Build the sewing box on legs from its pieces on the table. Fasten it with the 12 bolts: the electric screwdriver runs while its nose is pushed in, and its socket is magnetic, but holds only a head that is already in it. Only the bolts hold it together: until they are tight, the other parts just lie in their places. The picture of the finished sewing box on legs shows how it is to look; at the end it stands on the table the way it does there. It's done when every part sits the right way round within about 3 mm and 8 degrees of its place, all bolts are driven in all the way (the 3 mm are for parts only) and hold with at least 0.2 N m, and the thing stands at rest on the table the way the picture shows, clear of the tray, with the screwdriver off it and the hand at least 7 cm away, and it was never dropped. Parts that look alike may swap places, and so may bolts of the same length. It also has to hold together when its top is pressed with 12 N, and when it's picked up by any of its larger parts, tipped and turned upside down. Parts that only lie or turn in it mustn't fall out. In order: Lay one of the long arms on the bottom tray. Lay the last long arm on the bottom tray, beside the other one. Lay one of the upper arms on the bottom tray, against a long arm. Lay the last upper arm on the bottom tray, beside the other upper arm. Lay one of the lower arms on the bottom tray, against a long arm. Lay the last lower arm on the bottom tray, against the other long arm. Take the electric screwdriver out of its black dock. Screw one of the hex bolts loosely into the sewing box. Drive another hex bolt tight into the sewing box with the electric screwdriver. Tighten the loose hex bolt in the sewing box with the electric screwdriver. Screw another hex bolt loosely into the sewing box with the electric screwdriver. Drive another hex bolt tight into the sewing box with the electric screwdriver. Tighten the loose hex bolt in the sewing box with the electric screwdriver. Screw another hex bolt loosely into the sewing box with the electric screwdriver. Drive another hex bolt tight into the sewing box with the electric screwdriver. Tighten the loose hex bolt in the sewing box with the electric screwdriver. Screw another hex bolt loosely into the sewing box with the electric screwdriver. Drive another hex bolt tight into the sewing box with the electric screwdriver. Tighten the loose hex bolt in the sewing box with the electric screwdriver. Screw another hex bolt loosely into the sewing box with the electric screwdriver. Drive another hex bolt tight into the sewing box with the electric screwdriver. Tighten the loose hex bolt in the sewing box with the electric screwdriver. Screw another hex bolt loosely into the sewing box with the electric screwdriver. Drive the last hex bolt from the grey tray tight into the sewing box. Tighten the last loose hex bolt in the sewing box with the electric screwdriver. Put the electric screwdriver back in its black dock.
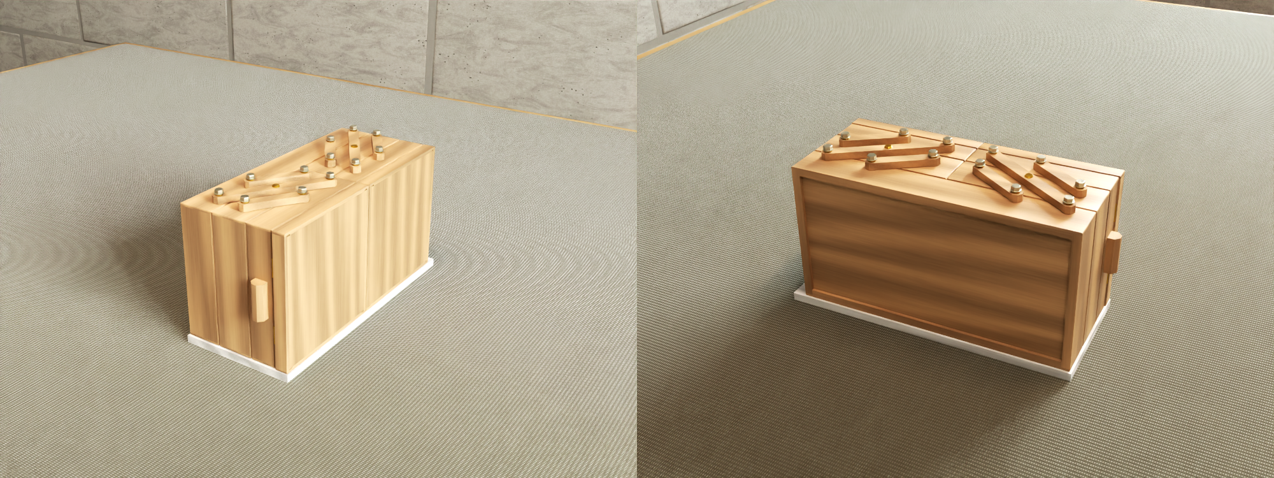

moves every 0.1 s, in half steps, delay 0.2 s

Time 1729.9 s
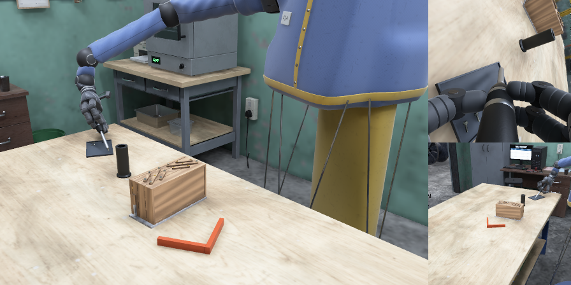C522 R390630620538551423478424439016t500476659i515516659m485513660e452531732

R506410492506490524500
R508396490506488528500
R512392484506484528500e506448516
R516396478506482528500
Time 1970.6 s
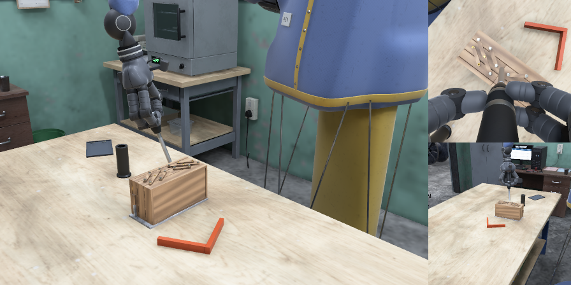C522 R461587504527596498484503401015t500477659i515515658m485513660e428467610

R512494500494480506500
R514494502490472508500
R516494502490466508500e508478498
R518494502490464508500
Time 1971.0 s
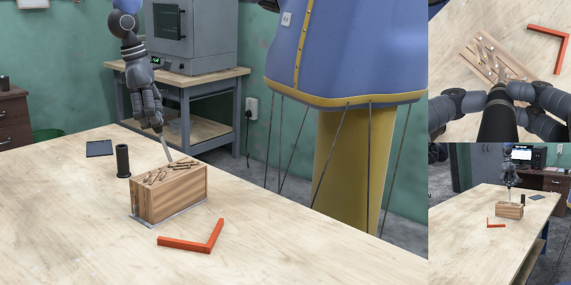C522 R463587505523597497501497400015t500476659i515515658m485513660e429465610

R518494502492466508500
R516494502492466508500
R516494500492464510500e510478494
R518494502492464508500
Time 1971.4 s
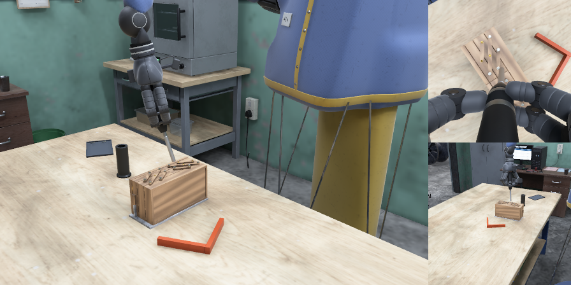C522 R465586505519598496524492403015t500476659i515515658m485513660e431460609

R518494502492466508500
R516496502492466508500e508480496
R516496502494464508500
R516494502494464508500
